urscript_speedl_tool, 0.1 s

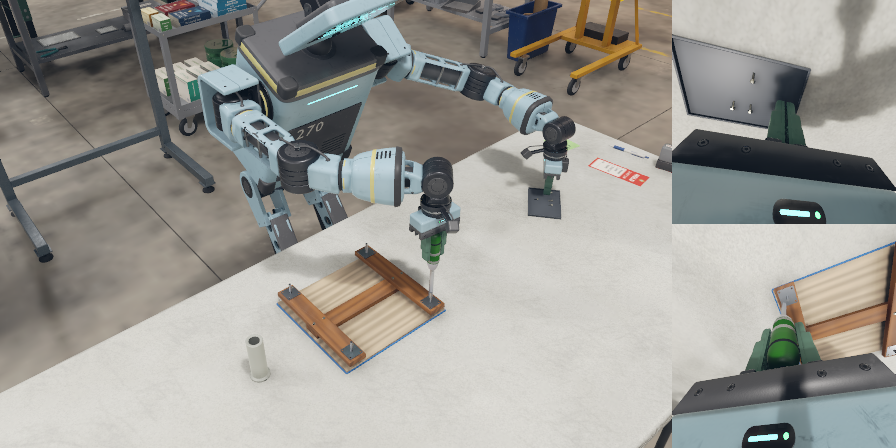R 188 944 1129, 1 100 -1, -86 0 -52, 31. L 610 1107 1605, 0 100 -1, 26 1 97, 2. Base. Camera 1122, -3 60 80, 100 4 0

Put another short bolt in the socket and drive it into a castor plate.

speedl(in_tool([0.000, 0.000, 0.000, 0.00, 0.00, 0.00]), a=5) # right
rq_move(255) # right
speedl(in_tool([0.000, 0.000, 0.000, 0.00, 0.00, 0.00]), a=5) # left
rq_move(254) # left
set_base([0.000, 0.000, 0.00])
